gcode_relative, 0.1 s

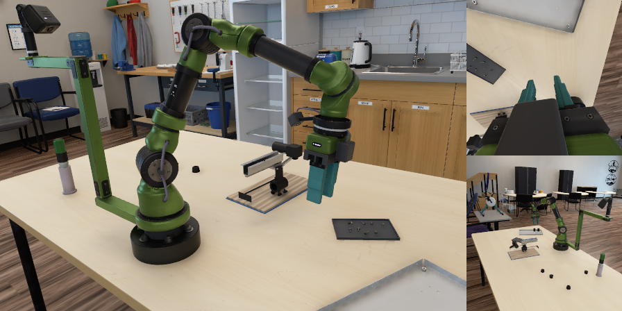R 124 -356 946, -11 9 -99, -99 -1 11, 39. Camera -481 -666 1258, 71 63 -32, 65 -76 -6

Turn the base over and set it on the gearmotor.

G91 G1 X-9.1 Y-20.4 Z-6.6 A-1.1 B0.0 C-4.0 S39.1
